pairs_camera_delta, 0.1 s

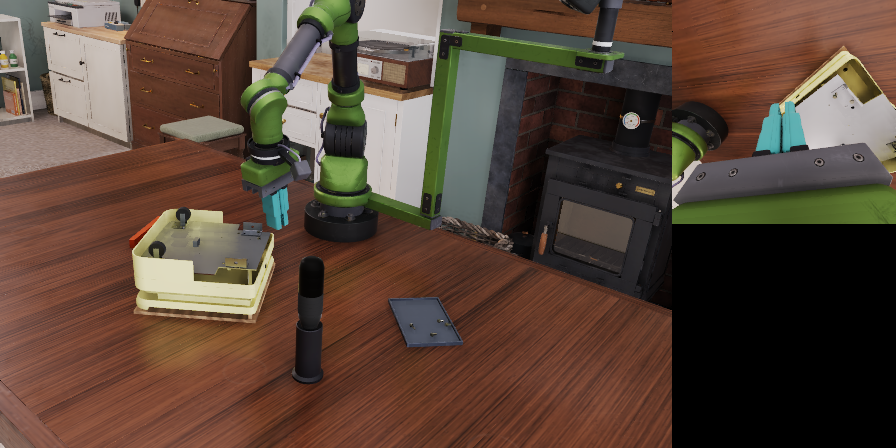R -104 -9 1133, 4 84 55, -65 44 -62, 6. Camera 1362, 5 -92 -40

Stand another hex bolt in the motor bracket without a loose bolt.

position x=-21 y=-8 z=+18 rotation rx=-1.7 ry=+6.4 rz=+6.3 grip=-6
